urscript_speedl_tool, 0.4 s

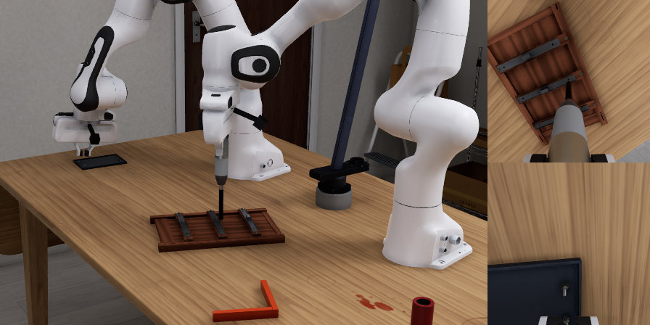R -491 727 2332, -12 99 -7, -87 -14 -47, 11. L -44 534 1767, 1 100 0, -19 0 -98, 32. Camera 774, 0 31 95, 100 -2 0

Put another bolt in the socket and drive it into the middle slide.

speedl(in_tool([0.013, 0.007, 0.006, 0.13, 0.02, -0.38]), a=5) # right
rq_move(255) # right
speedl(in_tool([-0.001, 0.000, 0.018, 0.00, 0.00, 0.00]), a=5) # left
rq_move(255) # left
